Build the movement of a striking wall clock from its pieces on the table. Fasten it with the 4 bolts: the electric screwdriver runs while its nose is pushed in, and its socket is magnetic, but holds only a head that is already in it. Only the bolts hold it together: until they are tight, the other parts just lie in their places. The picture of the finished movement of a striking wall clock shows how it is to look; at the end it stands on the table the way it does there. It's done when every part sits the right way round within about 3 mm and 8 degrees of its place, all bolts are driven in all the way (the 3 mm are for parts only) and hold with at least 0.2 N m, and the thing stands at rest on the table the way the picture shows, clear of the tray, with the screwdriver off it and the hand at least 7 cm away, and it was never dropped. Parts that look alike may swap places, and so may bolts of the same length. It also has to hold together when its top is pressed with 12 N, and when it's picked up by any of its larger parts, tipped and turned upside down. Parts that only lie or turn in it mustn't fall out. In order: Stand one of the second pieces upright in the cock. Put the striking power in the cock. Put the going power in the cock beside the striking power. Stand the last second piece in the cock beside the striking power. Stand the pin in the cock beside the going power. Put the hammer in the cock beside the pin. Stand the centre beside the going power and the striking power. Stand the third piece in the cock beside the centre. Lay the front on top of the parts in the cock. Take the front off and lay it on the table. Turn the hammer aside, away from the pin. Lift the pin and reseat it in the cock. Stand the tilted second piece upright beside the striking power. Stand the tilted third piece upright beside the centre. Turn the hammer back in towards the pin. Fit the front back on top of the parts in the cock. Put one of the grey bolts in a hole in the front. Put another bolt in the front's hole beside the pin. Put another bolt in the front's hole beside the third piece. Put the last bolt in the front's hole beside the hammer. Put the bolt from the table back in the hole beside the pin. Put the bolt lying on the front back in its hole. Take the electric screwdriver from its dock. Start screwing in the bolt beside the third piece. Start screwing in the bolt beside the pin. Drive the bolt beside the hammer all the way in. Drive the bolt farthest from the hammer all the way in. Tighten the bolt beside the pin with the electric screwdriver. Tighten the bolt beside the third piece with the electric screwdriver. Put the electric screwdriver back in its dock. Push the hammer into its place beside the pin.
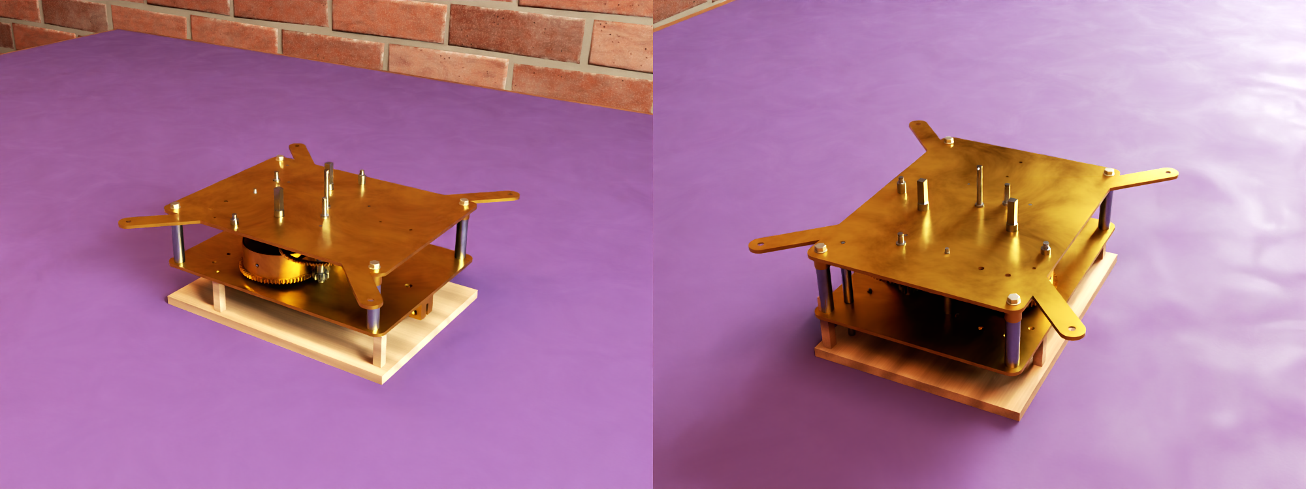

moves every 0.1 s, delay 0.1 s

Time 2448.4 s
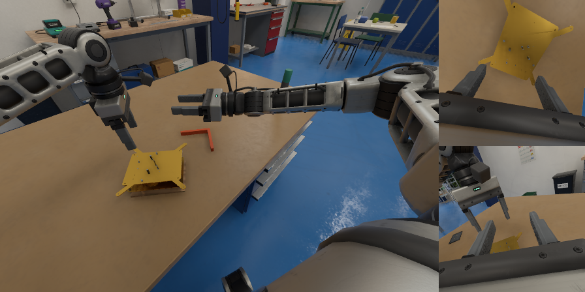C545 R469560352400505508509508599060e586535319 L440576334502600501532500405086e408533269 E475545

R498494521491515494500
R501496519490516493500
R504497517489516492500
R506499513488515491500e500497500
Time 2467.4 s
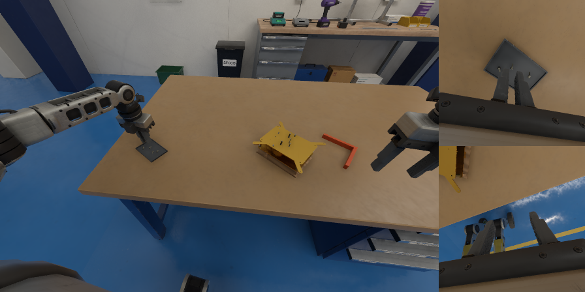C545 R596573302500600500597500476060e627530238 L427613367502600508596500472011e399548297 E514545

L500516498500504500500
L500510499
L500507499
L500505499
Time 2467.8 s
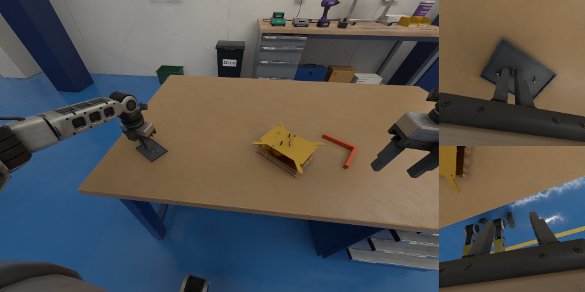C545 R596573302500600500597500476060e627530238 L427621366503600508594500467011e400551296 E514545

L500503499
hold
hold
L500501500500500500488
hold
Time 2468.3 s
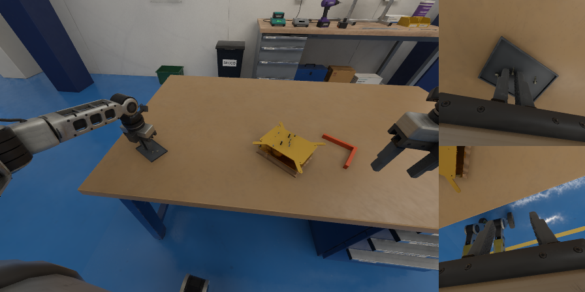C545 R596573302500600500597500476060e627530238 L427622366503600508594500467011e400551296 E514545

hold
hold
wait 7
L500497500e499495501
L501492499
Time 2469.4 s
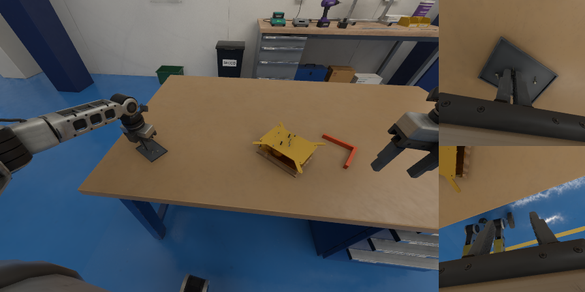C545 R596573302500600500597500476060e627530238 L427622366503600508594500467006e399551296 E514545

L501484499
L500480500
L499479500
L499481499
